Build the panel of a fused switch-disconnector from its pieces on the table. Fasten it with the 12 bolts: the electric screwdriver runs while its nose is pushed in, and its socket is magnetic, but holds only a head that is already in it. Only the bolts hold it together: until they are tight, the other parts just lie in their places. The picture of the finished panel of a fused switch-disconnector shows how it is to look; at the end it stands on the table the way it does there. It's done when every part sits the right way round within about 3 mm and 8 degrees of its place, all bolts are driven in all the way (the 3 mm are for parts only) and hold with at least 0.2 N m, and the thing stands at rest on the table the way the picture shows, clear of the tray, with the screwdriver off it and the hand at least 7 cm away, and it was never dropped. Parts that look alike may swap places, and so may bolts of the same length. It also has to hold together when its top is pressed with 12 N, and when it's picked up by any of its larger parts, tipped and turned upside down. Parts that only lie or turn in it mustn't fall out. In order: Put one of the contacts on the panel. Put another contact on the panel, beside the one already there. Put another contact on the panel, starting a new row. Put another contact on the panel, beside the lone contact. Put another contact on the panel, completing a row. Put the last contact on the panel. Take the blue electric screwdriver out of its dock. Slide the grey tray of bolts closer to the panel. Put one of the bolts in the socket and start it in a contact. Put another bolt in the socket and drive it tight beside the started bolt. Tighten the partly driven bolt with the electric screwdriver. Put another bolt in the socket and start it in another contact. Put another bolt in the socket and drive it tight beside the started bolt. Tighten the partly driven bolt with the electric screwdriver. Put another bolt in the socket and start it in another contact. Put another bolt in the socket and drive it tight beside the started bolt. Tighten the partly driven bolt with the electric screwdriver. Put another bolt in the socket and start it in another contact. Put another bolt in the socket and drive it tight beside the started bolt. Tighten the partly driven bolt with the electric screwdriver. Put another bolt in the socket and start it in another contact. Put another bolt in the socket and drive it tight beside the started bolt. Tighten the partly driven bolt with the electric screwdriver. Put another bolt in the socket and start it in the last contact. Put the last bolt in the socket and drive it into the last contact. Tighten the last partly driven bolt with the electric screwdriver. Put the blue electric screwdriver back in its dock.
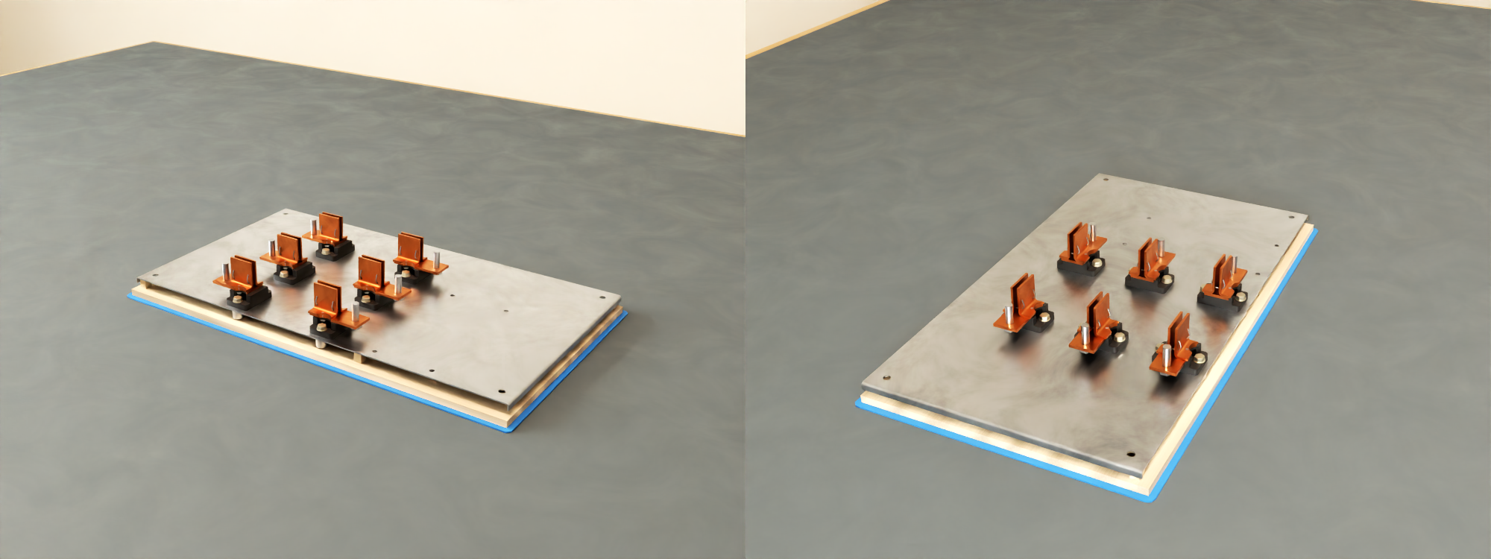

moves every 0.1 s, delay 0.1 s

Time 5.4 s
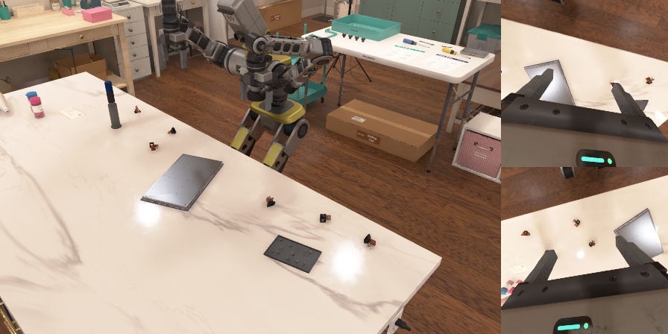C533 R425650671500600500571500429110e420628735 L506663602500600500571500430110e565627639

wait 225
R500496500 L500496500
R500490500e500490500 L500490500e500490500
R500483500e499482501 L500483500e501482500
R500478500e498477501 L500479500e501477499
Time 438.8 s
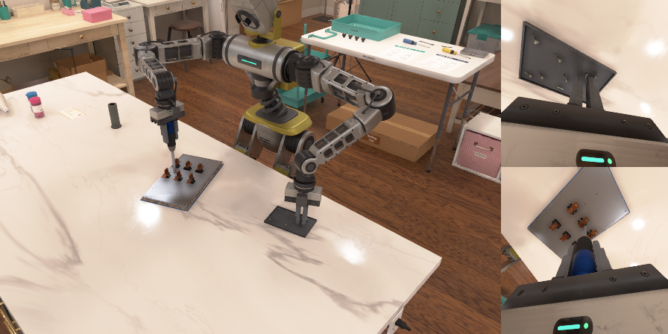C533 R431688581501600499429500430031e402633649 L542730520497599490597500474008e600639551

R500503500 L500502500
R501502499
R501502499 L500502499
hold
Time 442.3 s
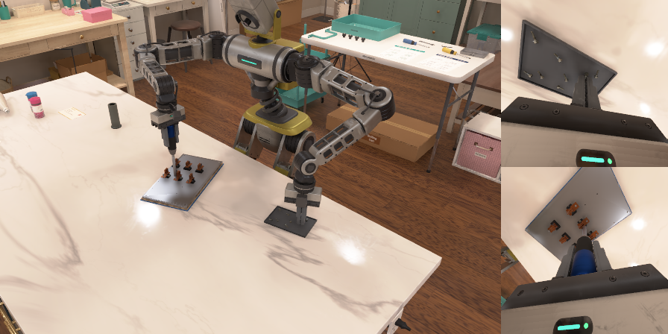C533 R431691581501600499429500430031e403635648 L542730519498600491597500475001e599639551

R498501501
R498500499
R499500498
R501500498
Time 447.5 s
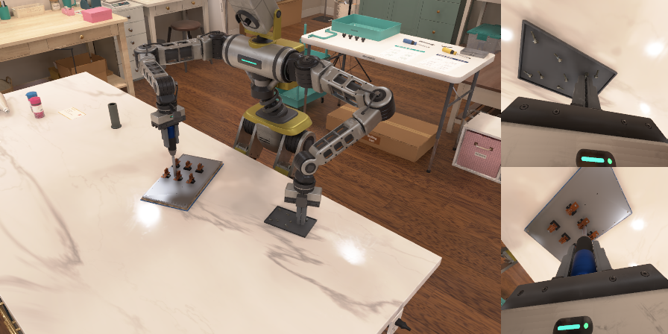C533 R431692581501600498429499430031e402636649 L542730519498600491597500475002e599639551

R500504500 L498490502501499501500
R500505500 L489486510508495502500
R500506500 L478486520517491504500
L468490529526488506500
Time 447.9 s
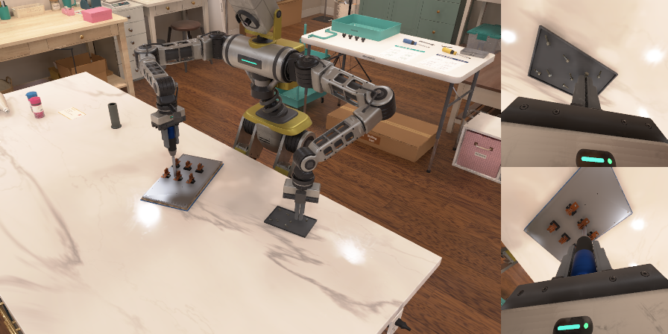C533 R431692581501600498429499430031e402636649 L539726522495600498598504480002e600638551

R500505500 L463494534532485507500e478504484
L459496534534483508500
L457496532533483508500
L459496533534483508500
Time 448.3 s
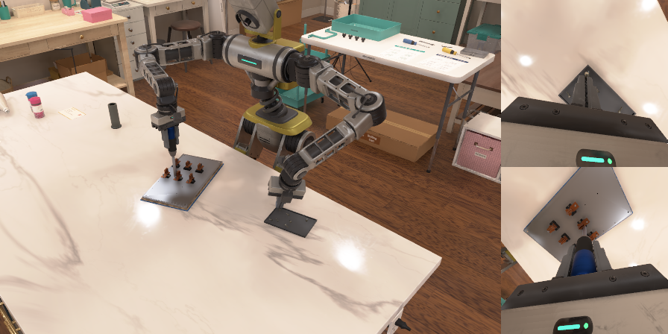C533 R431693581501600498429499430031e403636649 L522723536480590540598518508002e591640545

L461495533534483508500
L461494532533483508500
R499505500 L460493531533483508500e482521496
L459492529534482508500
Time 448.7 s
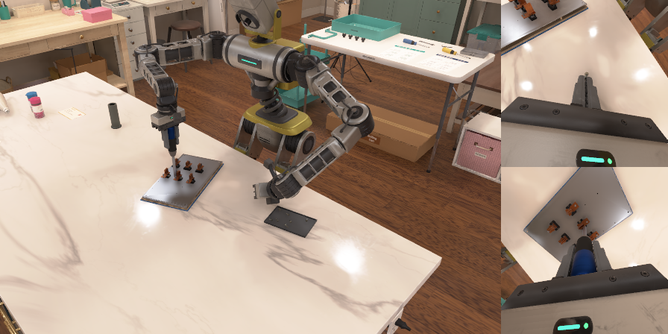C533 R431693581501600498429499429031e403636649 L505721550457558569590518541002e582648541

L459493526533483508500
R500504499 L464494524528485507500
L470495521522488505500
L480497516512493503500
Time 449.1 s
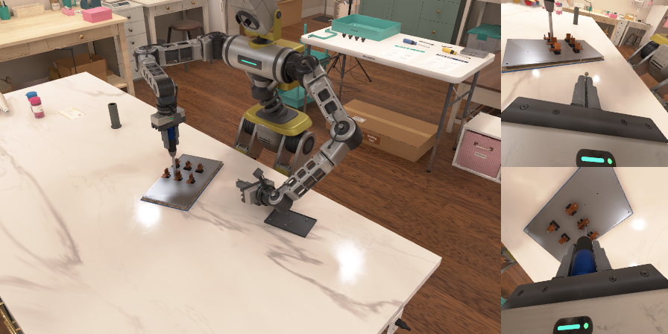C533 R431693581501600499429500429031e403637648 L489718561436519574576503565002e575660541

R500504500 L488499510
L495500505501500500500
L498501502
hold
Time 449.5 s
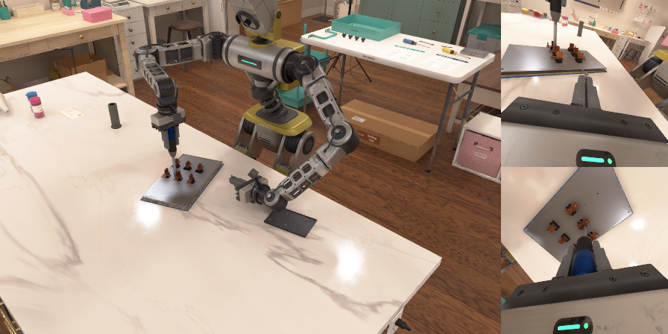C533 R431693581501600499429499429031e403636648 L484718564433512573573500568002e573664542

hold
hold
hold
hold
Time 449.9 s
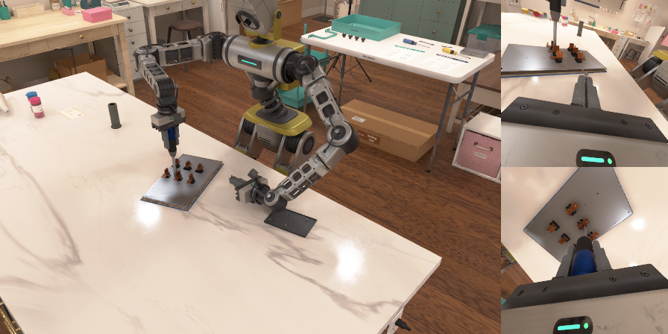C533 R431693581501600499429500429031e403637648 L484718564433512573574499568002e572664542

R500504501
hold
hold
R500503500
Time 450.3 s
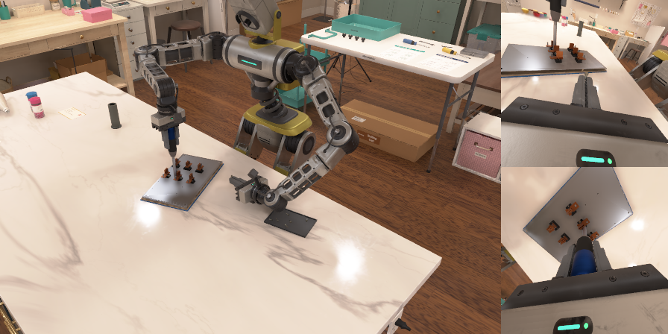C533 R431693581501600498429499429031e403637649 L484718564433513573574500568002e572664542

R500501500
R500500500
R500500500
hold
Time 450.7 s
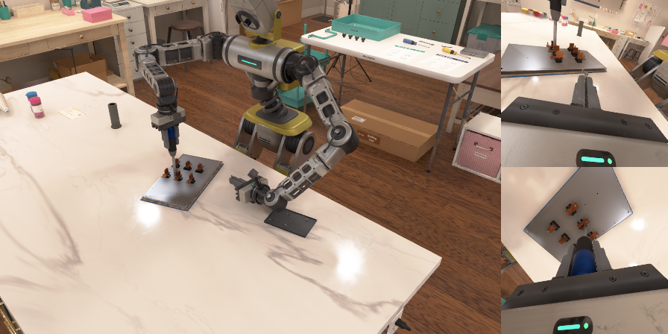C533 R431693581501600498429499429031e403636649 L484718564433513573574500568002e572664542

hold
R500501500
hold
hold
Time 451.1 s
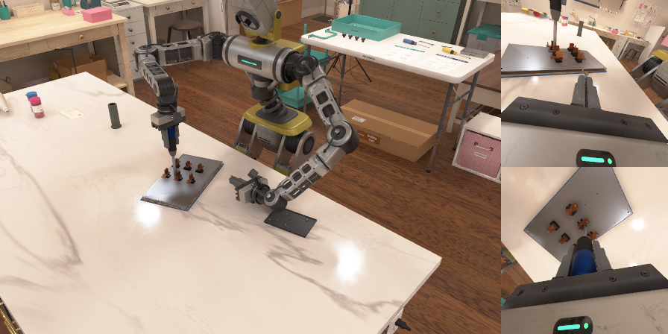C533 R431693581501600498429499429031e403636649 L484718564433513573574499568002e572664542

hold
hold
hold
hold
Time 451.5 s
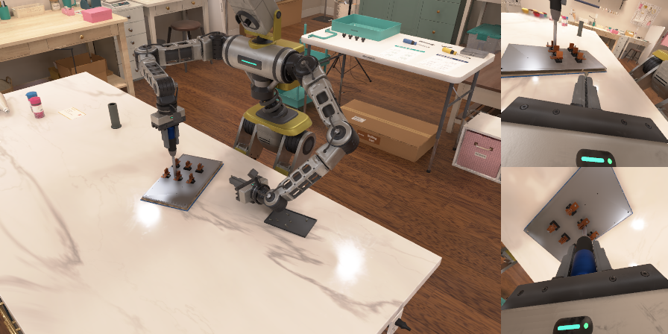C533 R431693581501600498429499429031e403636649 L484718564433513573574499568002e572664542

hold
hold
R500498500
R500491500
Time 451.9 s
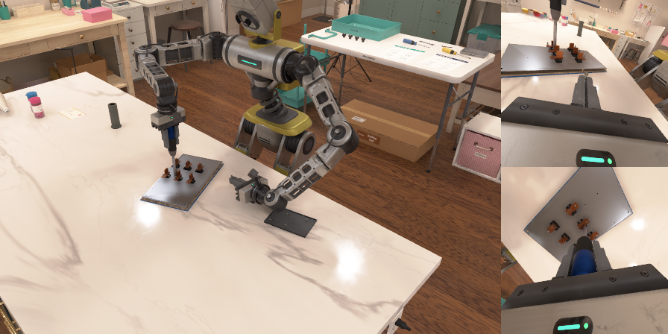C533 R431693581501600498429499429031e403636649 L484718564433513573574499568002e572664542

R502481500
R505470498
R511479496
R515498493
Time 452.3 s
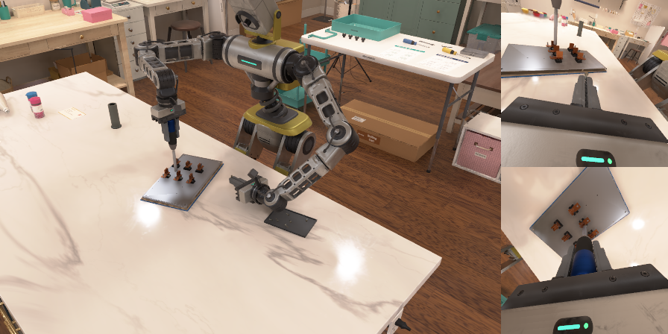C533 R432684581501600498429499430031e403633648 L484718564433513573574499568002e572664542

R514513495
R508516498
R503512500
R501507500
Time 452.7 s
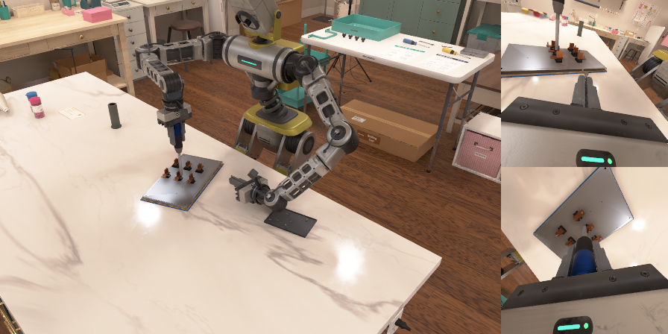C533 R437689579501600499429500430031e405634645 L484718564433513573574499568002e572664542

R500504500
R500502499
R500501499
R500501500
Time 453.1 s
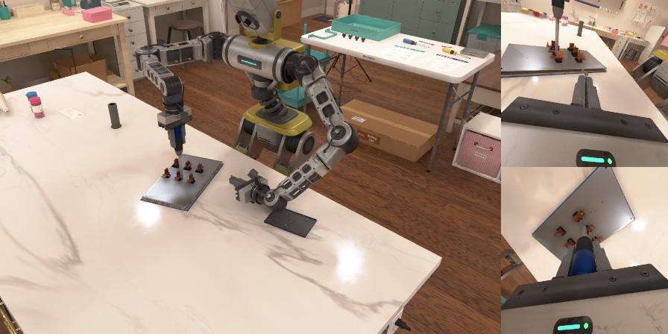C533 R437691579501600499429500430031e405636645 L484718564433513573574499568002e572664542

R500501500
R499501501
R499501501
R498502501
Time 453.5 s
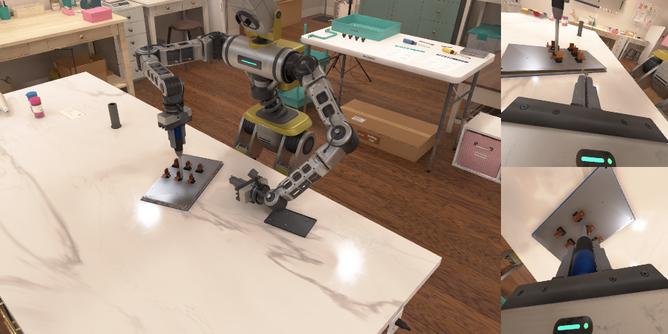C533 R437691579501600498429500430031e405636645 L484718564433513573574499568002e572664542

hold
R499503501
R499504501
R499504500
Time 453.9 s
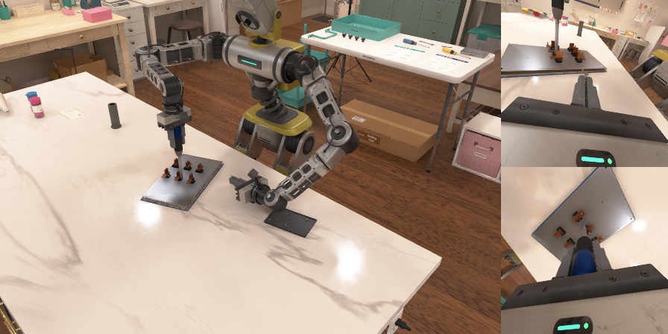C533 R437691579501600498429500429031e404636645 L484718564433513573574499568002e572664542

R499504500
R499505500
hold
hold
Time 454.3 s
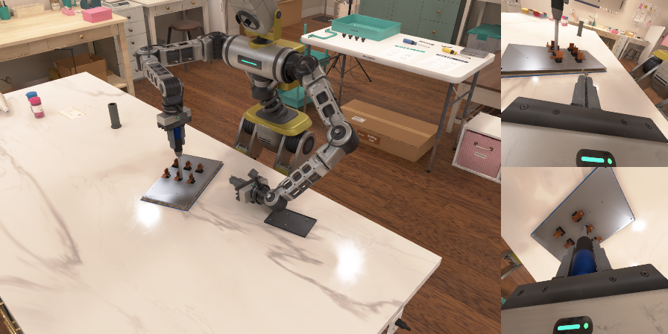C533 R436692579501600498429499430031e404636645 L484718564433513573574500568002e572664542

hold
R500502500
R500501500
R500500500
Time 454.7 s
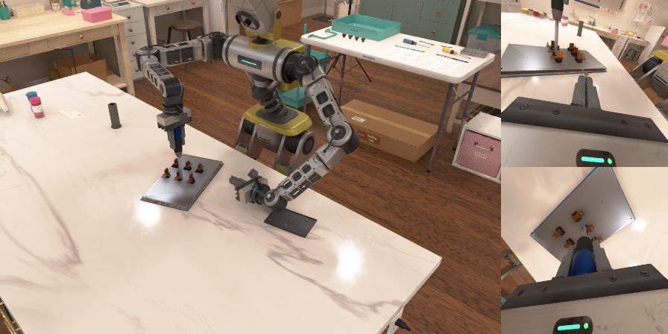C533 R436692579501600498429500430031e405636645 L484718564433513573574499568002e572664542

hold
hold
hold
hold
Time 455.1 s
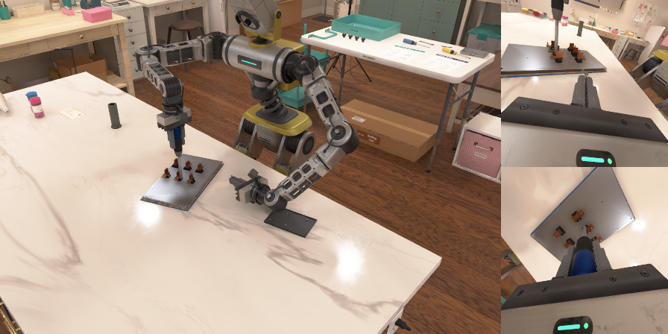C533 R436692579501600498429500430031e405636645 L484718564433513573574499568002e572664542

hold
hold
hold
hold
